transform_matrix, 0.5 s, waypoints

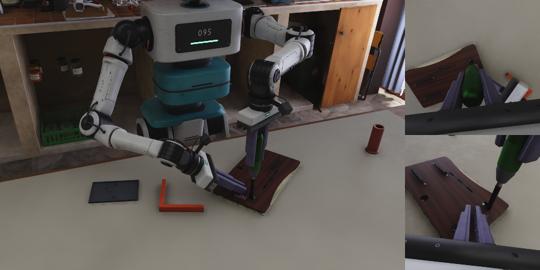R 496 -31 32, 21 79 -58, 97 -26 0, 9. L 538 -18 165, 0 0 -100, 34 -94 0, 32. Base. Camera 1269 -531 774, -77 37 -52, 42 91 2
right matrix: 0.149 0.967 0.208 0.496 0.556 -0.256 0.791 -0.031 0.817 -0.002 -0.576 0.032; gripper: 0.009
left matrix: 0.940 0.342 0.002 0.538 0.342 -0.940 0.001 -0.018 0.002 -0.001 -1.000 0.165; gripper: 0.032
base: 0.000 0.000 0.000

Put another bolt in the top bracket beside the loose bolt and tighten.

right matrix: 0.151 0.967 0.207 0.496 0.558 -0.256 0.789 -0.031 0.816 -0.004 -0.578 0.030; gripper: 0.010
left matrix: 0.939 0.343 0.002 0.537 0.343 -0.939 0.000 -0.018 0.002 0.001 -1.000 0.158; gripper: 0.000
